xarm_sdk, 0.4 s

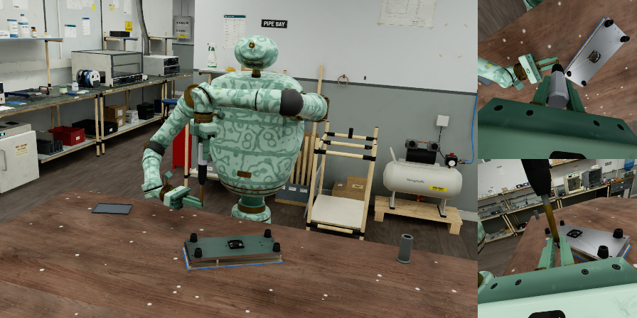R 374 -99 889, 15 99 -7, 99 -15 0, 11. L 376 -92 1077, -1 1 -100, 63 78 0, 29. Base. Camera 1757 454 1515, -92 -27 -29, -30 95 5
right.set_servo_cartesian([374.1, -99.2, 889.2, 179.6, -86.1, 81.5])
right.set_gripper_position(86)
left.set_servo_cartesian([376.4, -91.9, 1077.5, 180.0, -0.7, 141.3])
left.set_gripper_position(226)
base.move(0.0, 0.0, 0.0)

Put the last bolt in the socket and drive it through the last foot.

right.set_servo_cartesian([373.4, -101.6, 888.4, 179.6, -86.1, 81.6])
right.set_gripper_position(63)
left.set_servo_cartesian([376.3, -91.6, 1083.8, 179.8, -0.5, 141.3])
left.set_gripper_position(148)
base.move(0.0, -0.1, 0.0)
